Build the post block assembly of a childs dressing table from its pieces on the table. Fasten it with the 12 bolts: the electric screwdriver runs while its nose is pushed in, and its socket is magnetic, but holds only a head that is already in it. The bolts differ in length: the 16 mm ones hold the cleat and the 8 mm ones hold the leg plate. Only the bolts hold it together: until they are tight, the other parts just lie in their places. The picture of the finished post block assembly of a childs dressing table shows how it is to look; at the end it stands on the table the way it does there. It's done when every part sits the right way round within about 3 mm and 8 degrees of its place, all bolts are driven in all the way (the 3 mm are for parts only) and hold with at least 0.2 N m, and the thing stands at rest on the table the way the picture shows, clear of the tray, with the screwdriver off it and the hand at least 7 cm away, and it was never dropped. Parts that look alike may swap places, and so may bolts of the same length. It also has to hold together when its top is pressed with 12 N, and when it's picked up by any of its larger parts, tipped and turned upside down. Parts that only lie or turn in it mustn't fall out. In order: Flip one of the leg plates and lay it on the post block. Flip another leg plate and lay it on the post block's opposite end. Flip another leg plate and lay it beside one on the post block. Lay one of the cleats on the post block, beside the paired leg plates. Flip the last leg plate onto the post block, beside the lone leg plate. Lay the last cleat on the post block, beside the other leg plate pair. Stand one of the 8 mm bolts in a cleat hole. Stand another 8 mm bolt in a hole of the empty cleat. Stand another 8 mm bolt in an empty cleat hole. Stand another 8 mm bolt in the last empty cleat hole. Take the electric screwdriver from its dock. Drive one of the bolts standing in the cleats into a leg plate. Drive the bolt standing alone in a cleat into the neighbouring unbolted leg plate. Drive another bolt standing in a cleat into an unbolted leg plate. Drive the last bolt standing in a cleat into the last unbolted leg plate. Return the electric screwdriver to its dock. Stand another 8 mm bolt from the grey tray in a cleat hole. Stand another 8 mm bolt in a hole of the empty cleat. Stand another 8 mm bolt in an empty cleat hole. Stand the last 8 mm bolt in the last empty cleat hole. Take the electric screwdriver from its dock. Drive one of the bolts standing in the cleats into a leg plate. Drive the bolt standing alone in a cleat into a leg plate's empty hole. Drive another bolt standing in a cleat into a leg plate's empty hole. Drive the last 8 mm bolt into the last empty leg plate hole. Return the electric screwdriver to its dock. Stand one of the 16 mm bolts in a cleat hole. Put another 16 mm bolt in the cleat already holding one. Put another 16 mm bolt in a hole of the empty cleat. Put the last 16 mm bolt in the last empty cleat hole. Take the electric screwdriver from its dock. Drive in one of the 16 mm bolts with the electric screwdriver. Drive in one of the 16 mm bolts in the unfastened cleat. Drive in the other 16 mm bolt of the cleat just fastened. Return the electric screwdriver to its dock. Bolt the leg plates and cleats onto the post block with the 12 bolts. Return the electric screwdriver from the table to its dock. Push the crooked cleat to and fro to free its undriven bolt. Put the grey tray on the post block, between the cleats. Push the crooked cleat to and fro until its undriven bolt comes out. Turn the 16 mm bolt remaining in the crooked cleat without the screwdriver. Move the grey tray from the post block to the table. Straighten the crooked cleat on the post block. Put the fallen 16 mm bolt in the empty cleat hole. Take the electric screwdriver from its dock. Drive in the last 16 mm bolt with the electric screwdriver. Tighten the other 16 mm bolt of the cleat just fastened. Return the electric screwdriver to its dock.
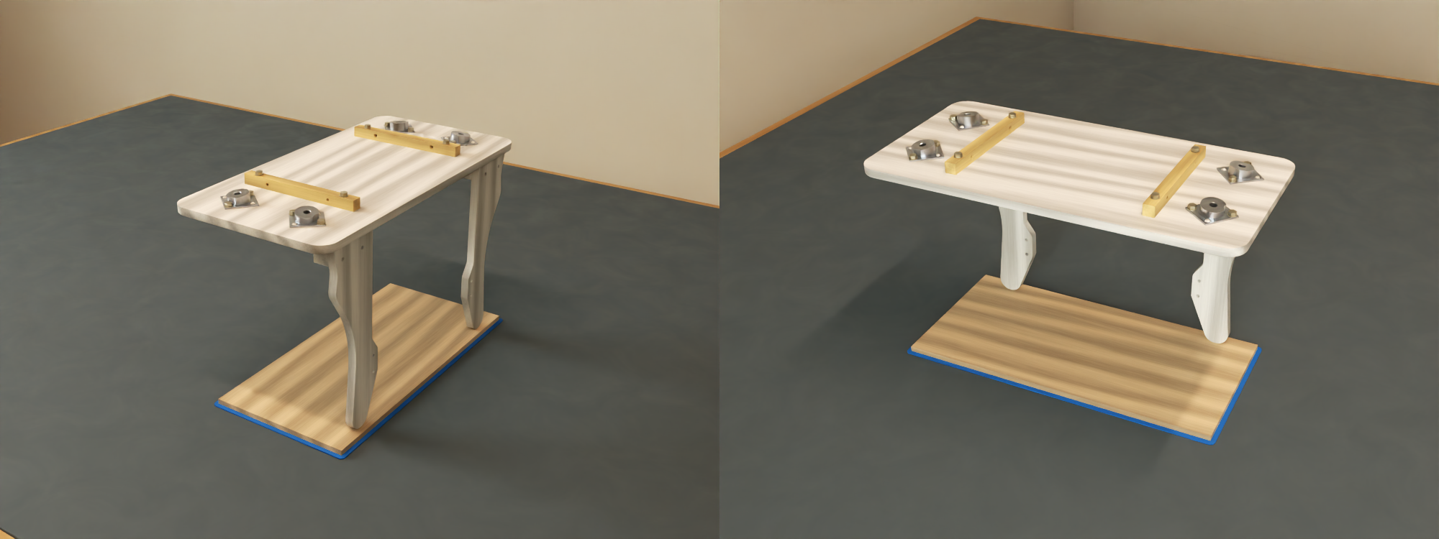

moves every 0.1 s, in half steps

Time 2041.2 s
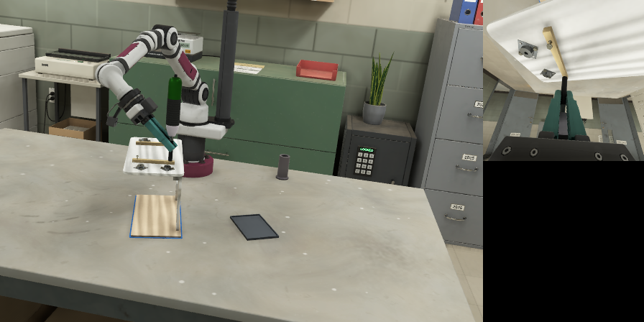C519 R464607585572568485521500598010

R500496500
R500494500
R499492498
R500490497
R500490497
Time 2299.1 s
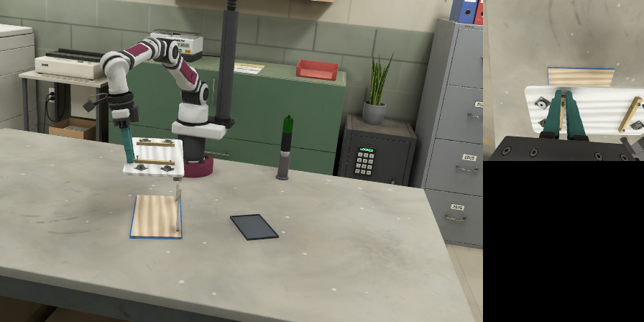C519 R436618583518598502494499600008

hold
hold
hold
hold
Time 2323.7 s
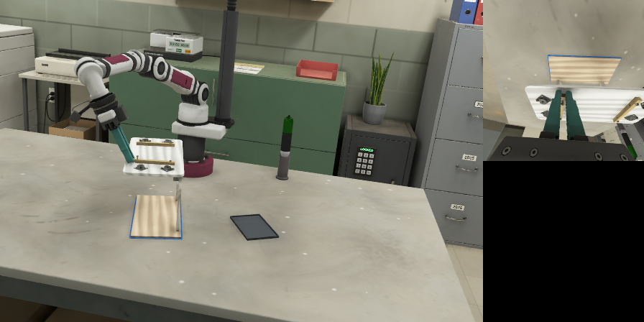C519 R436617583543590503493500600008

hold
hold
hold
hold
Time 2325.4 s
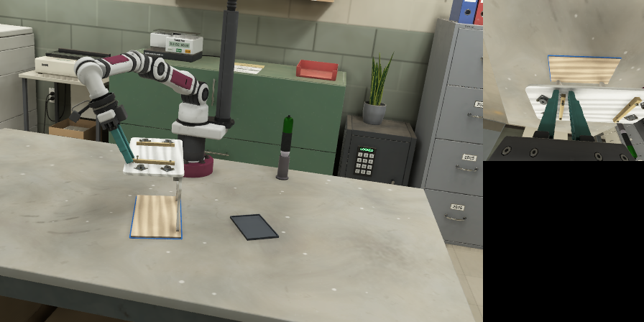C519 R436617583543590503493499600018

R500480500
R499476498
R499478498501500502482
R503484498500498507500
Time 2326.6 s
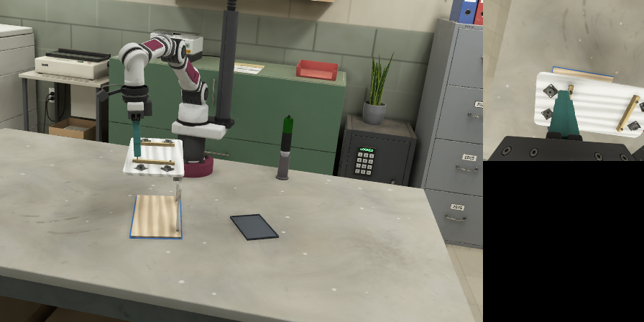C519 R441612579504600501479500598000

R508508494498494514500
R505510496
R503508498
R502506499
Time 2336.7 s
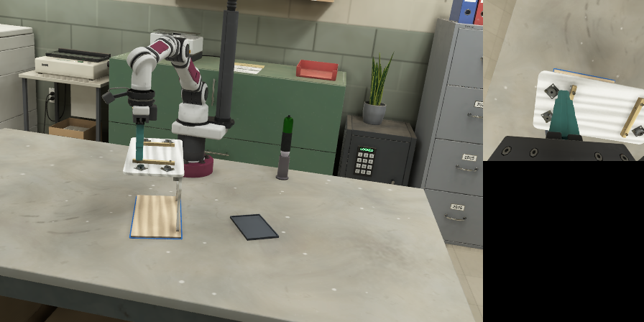C519 R442614578500600500477500597000

R499508498
R499510498
R499510498
R502508499
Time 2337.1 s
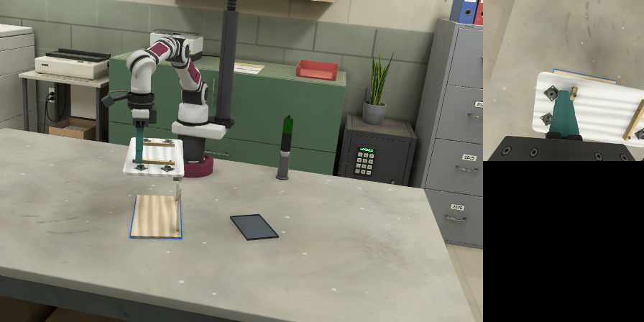C519 R442616578500600500477500597000

R500506500
R500504500
R500502500
R500502500
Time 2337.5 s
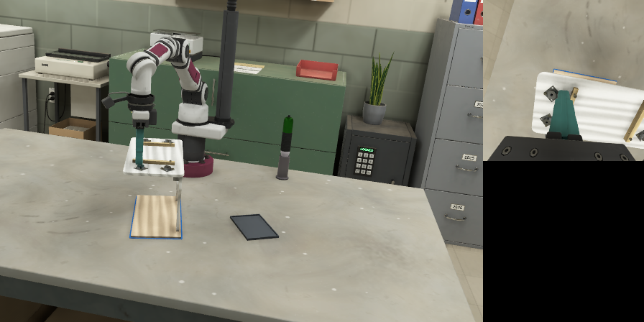C519 R442617578500600500477500597000

R500502500
hold
hold
hold
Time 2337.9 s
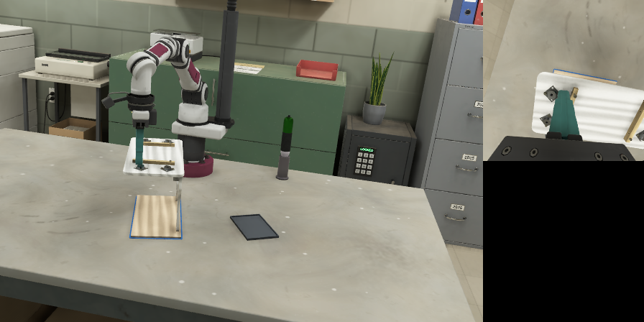C519 R442617578500600500477500597000

hold
hold
hold
hold
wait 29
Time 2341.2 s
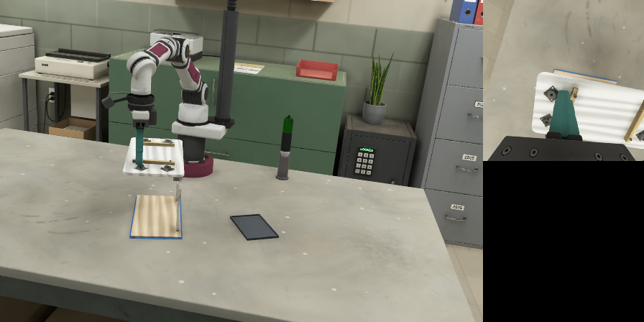C519 R442617578500600500477500597000

R500502500500500500514
R500502500500500500508
hold
hold
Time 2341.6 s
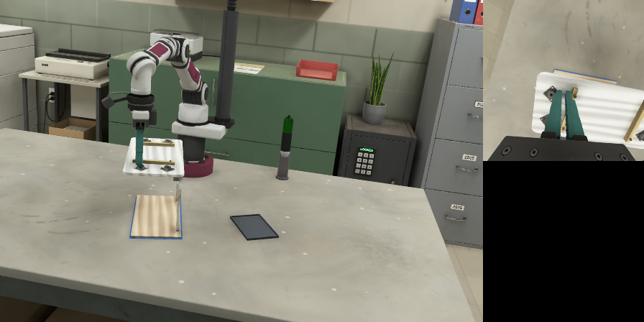C519 R442617578500600500477500597006

hold
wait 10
R500502500501500502505
hold
hold
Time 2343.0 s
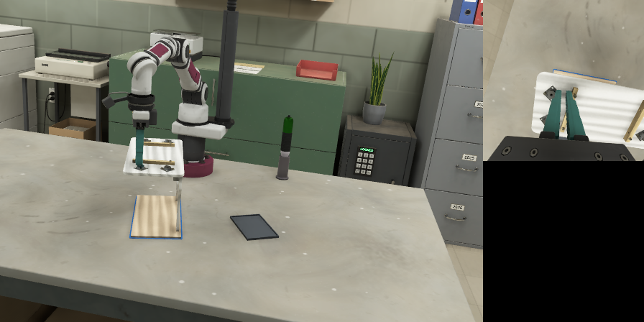C519 R442617578499600500477499597008

hold
hold
hold
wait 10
R500502500500500500511
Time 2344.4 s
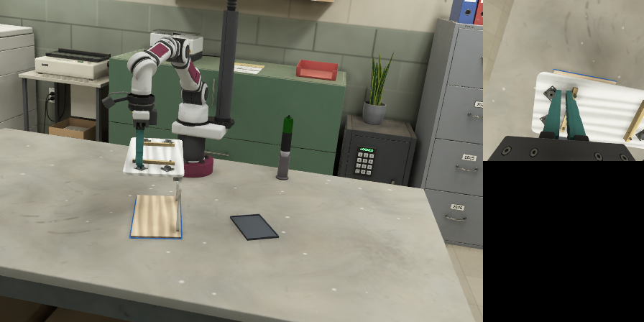C519 R442617578499600501478499597008

hold
hold
hold
hold
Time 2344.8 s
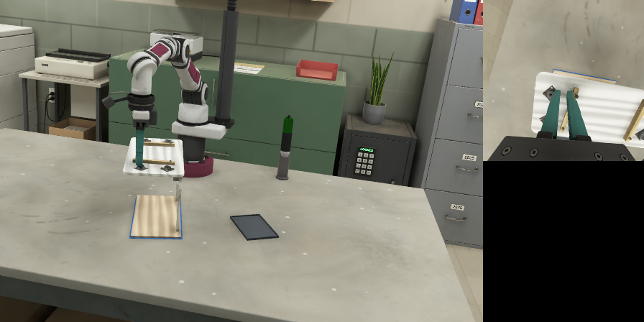C519 R442617578499600501478499598012

hold
hold
hold
R500502497499498498500
hold
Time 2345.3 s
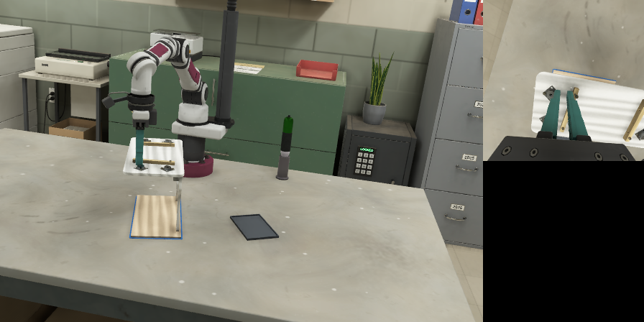C519 R442617578500600501478499598012

hold
hold
hold
hold
hold
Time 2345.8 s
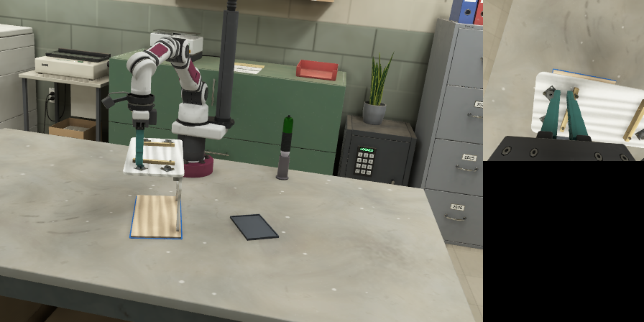C519 R442617578500600501478499598013

hold
hold
hold
hold
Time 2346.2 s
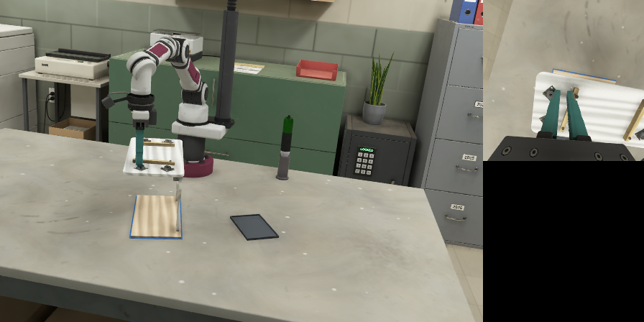C519 R442617578500600501478499597013

hold
hold
hold
hold
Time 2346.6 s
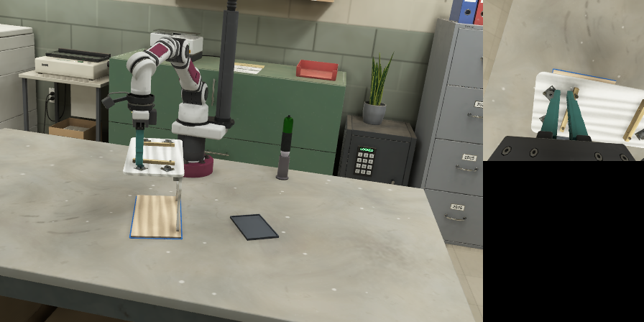C519 R442617578500600501478499597013

hold
hold
hold
hold
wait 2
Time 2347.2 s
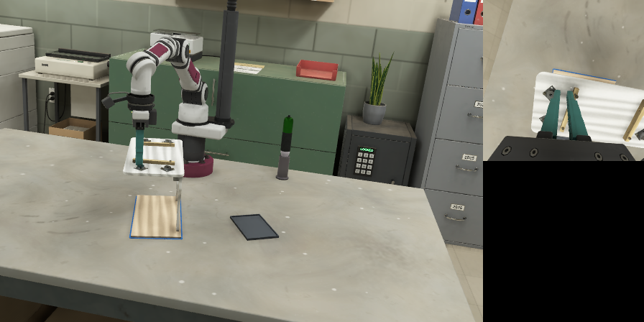C519 R442617578500600501478499597013

hold
hold
hold
hold
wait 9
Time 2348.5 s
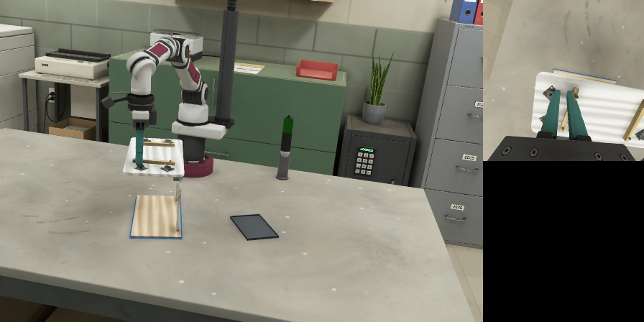C519 R442617578500600501478499597013

hold
hold
hold
hold
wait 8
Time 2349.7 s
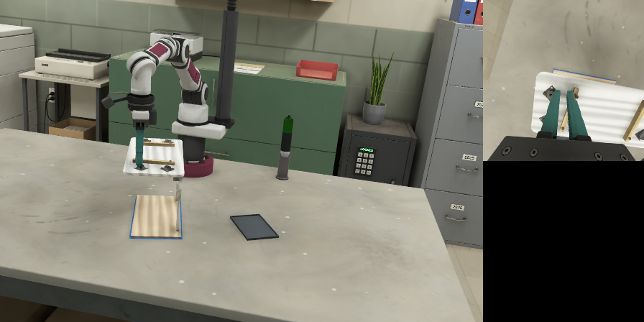C519 R442617578500600501477499597013

hold
hold
hold
hold
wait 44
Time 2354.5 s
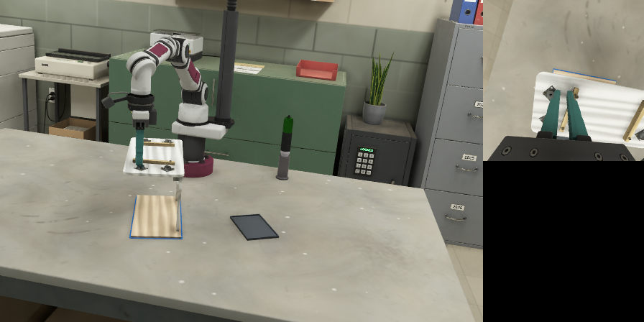C519 R442617578500600501477499597013

hold
hold
hold
hold
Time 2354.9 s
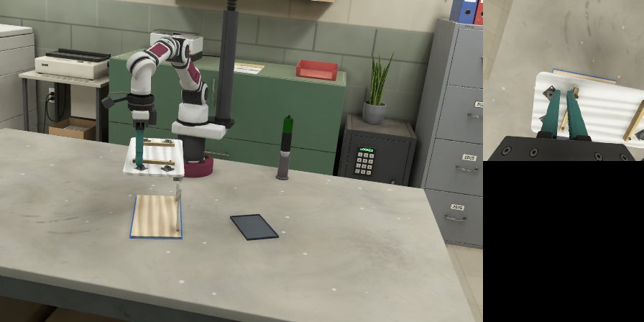C519 R442617578500600501477499597013

hold
hold
hold
hold
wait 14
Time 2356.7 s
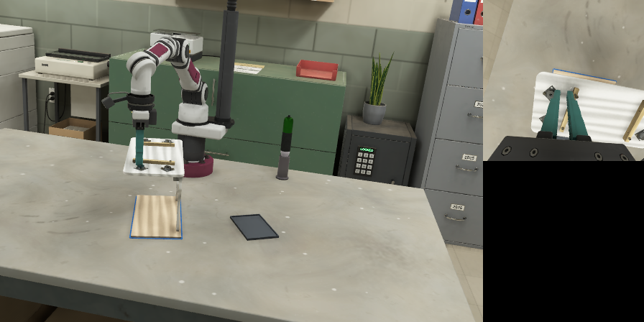C519 R442617578500600501477499597013

hold
hold
hold
hold
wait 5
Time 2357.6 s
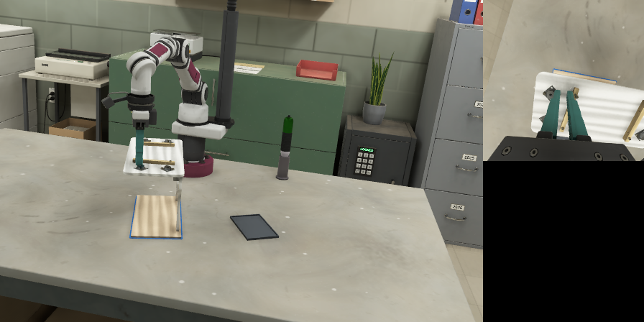C519 R442617578500600501477499597013

hold
hold
hold
hold
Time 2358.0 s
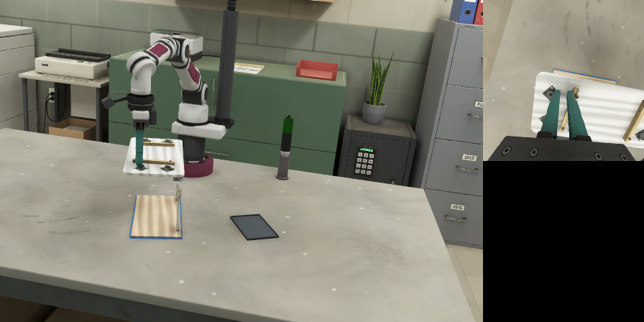C519 R442617578500600501477499597013

hold
hold
hold
hold
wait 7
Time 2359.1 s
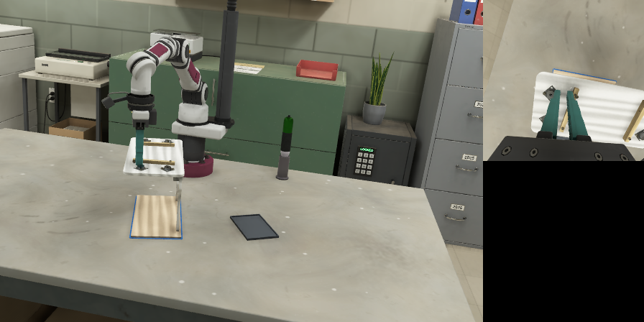C519 R442617578500600501477499597013

hold
hold
hold
hold
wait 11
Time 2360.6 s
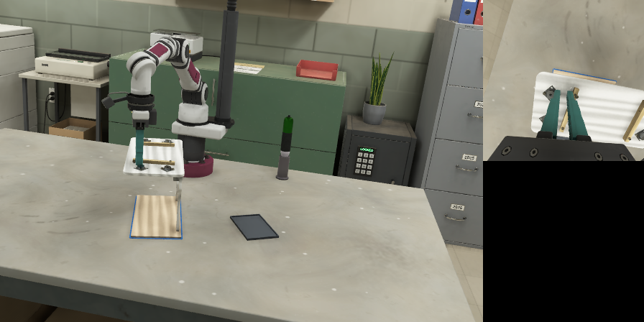C519 R442617578500600501477499597013

hold
hold
hold
hold
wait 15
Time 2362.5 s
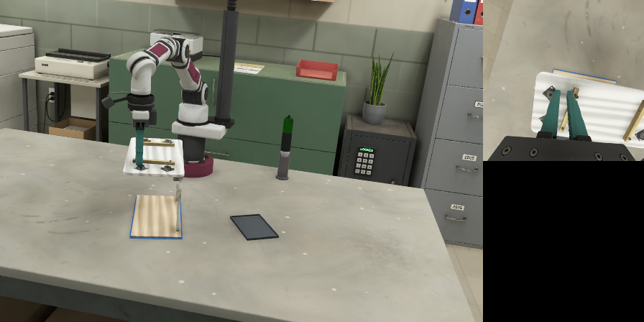C519 R442617578500600501477499597013

hold
hold
hold
hold
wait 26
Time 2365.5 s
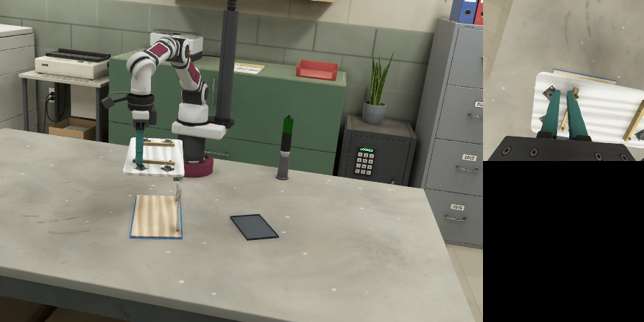C519 R442617578500600501477499597013

hold
hold
R500502497500500500494
hold
hold
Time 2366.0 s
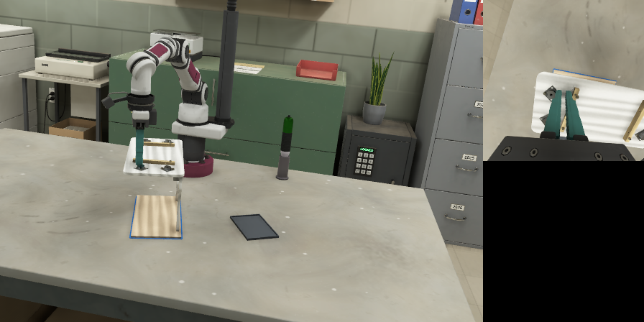C519 R442617578500600501477499597007

hold
hold
hold
R500502500
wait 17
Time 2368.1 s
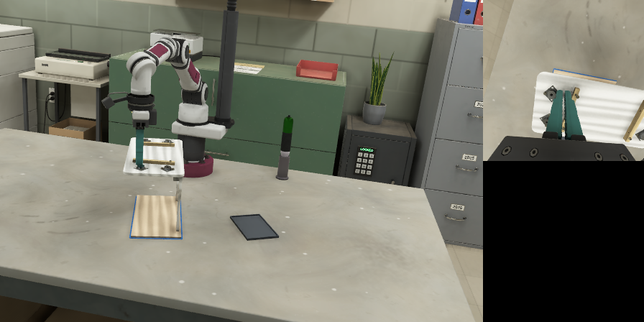C519 R442617578500600500477500597003

hold
hold
hold
hold
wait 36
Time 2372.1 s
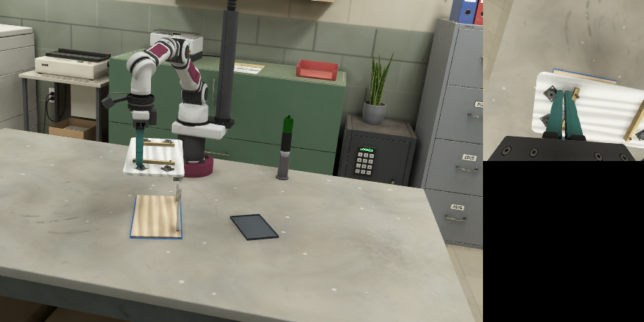C519 R442617578500600501477500597004

hold
hold
hold
hold
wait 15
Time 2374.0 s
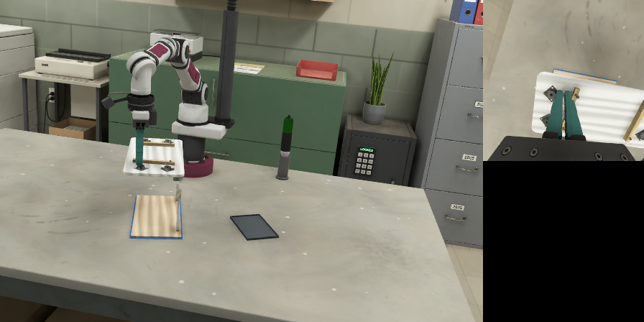C519 R442617578500600501477500597003

hold
hold
hold
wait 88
R500498500
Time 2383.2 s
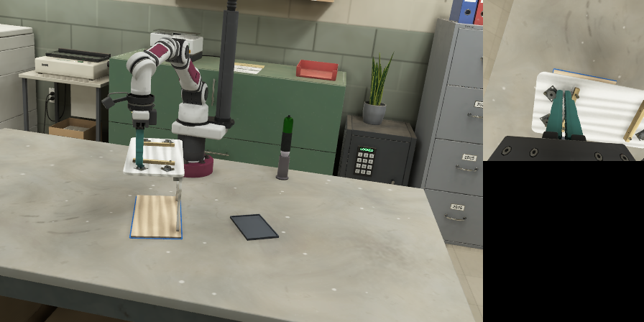C519 R442617578500600501477500597004

R500492500
R500482500500500500540
R500474497500502500540
R499476496500504500540
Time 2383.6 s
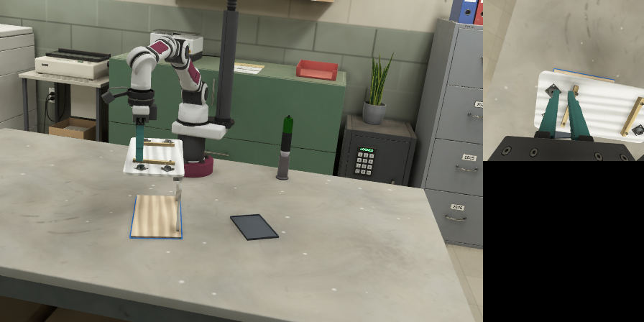C519 R442613578500600501478499598023

R500486493500508500540
R501494494500508500540
R502500496500504500534
R500502497500502500500
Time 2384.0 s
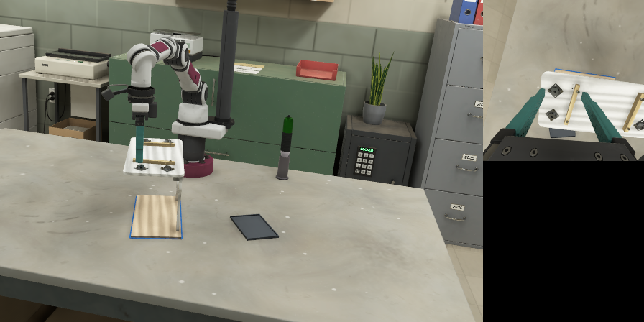C519 R442612577500600501482499598079

hold
R500504500
R501510502
R501514502
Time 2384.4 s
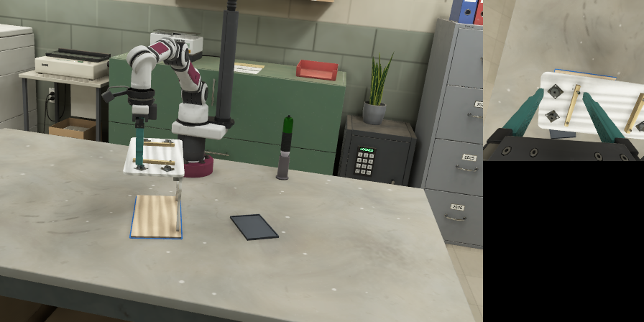C519 R442613577500600501483499598079

R500514500
R499510498
R500506500
hold
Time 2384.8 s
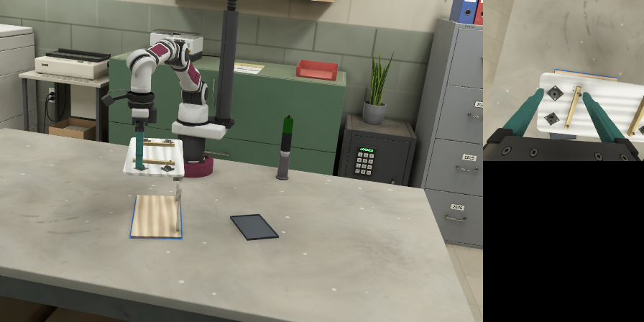C519 R442615577500600501482499598079

hold
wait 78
R499500498500500500495
R499502498
R500504500
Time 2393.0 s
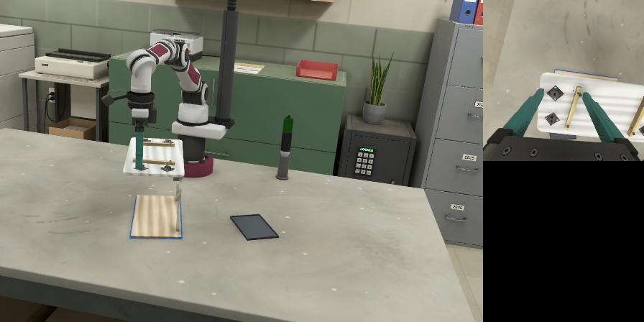C519 R442616577500600501482499598074

R500508500
R502508499
R502508499
R502506499
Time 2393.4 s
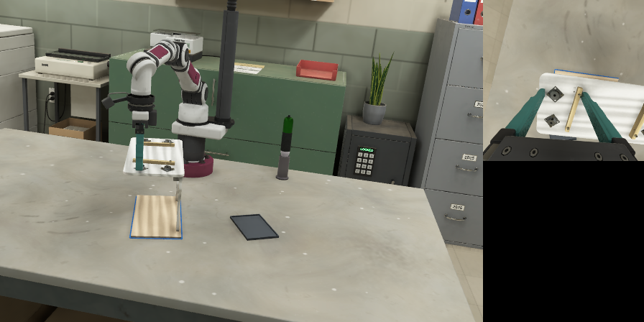C519 R442617576500600501482499598074

R500504500
R500504500
hold
hold
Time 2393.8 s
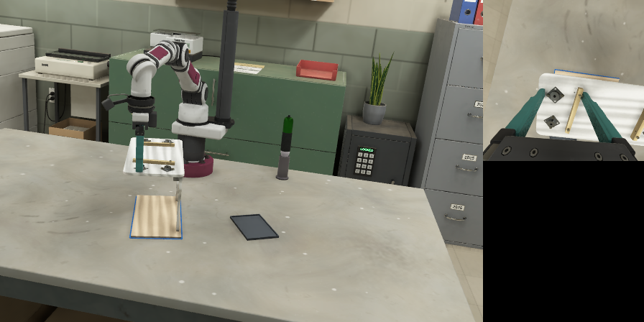C519 R442618576500600501482499598074

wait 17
R500500500500500500497
hold
hold
R500500500500500500497
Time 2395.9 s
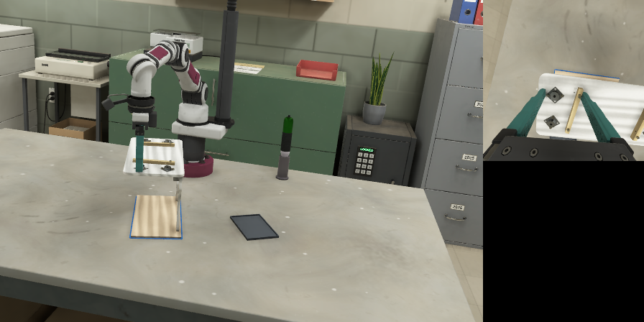C519 R442618576500600501482499598071

hold
hold
hold
hold
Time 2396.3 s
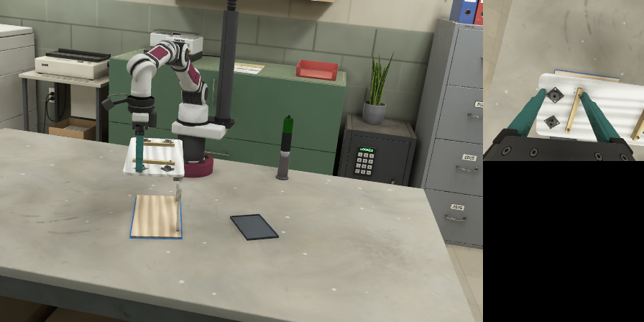C519 R442618576500600501483500598071

hold
hold
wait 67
R500500500500500500496
hold
